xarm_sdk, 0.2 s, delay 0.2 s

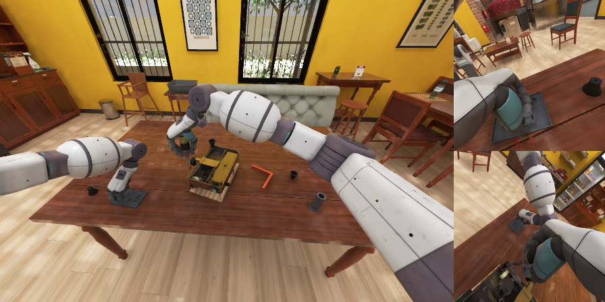R 732 179 259, 9 -6 -99, 0 100 -6, 22, tips 22 31 152, 34 74 154, 9 73 154. L 677 524 21, 3 26 -97, 100 -9 1, 0, tips 24 -48 133, 28 -65 135, 9 -56 79. Base. Head 0 38. Camera 217 0 661, 79 0 -62, 0 -100 0
right.set_servo_cartesian([731.5, 179.0, 258.6, -176.5, 5.4, -179.6])
right.set_gripper_position(160)
right.move_thumb(21.8, 31.0, 152.2)
right.move_index(33.8, 74.5, 153.6)
right.move_middle(8.8, 73.2, 153.6)
left.set_servo_cartesian([677.3, 524.1, 21.4, 179.4, -15.1, 85.0])
left.set_gripper_position(0)
left.move_thumb(24.3, -48.2, 132.7)
left.move_index(27.7, -65.4, 135.3)
left.move_middle(8.9, -56.1, 78.7)
base.move(0.0, 0.0, 0.0)
head.move(0.0, 38.0)

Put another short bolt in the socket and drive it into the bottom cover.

right.set_servo_cartesian([731.2, 178.9, 260.0, -176.4, 5.4, -179.6])
right.set_gripper_position(53)
right.move_thumb(24.3, 52.0, 146.2)
right.move_index(31.4, 61.5, 148.6)
right.move_middle(8.6, 67.2, 150.6)
left.set_servo_cartesian([684.7, 513.0, 42.7, 178.9, -17.1, 94.8])
left.move_thumb(24.5, -52.1, 130.6)
left.move_index(28.1, -62.5, 134.1)
left.move_middle(8.9, -56.2, 78.7)
base.move(0.0, 0.2, 0.0)
head.move(-0.1, 38.2)
